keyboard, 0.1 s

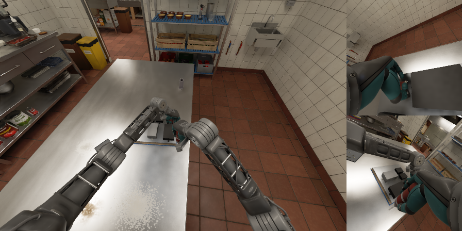R 27 515 261, -2 100 -2, -45 1 89, 26, tips 15 24 124, 24 64 125, 5 66 126, -10 43 55. L -6 688 465, -13 99 -5, -93 -13 -34, 6, tips 17 -32 106, 18 -63 108, 6 -43 74, -10 -40 66. Base. Head 19 52. Camera 1486, 0 79 61, 100 0 0

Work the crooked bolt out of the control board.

R> x15 L> f1
